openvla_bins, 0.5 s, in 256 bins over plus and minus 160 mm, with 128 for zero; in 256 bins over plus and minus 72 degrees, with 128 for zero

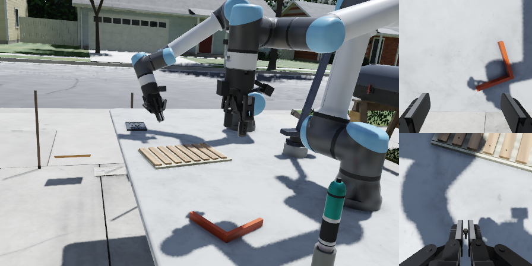R -179 -77 1540, 35 93 -8, -68 19 -70, 6. L 91 -16 888, -7 96 26, 31 27 -91, 85. Camera 443, 7 -96 -26

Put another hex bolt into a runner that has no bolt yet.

201 152 73 104 121 96 0 128 128 128 128 128 128 255
